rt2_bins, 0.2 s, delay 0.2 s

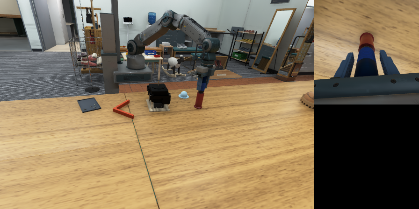R 325 -598 129, -1 0 -100, 91 41 -1, 52. Base. Camera -184 -1333 458, 28 84 -47, 95 -29 6

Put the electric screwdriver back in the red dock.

0 128 129 132 128 128 128 134 128 128 128
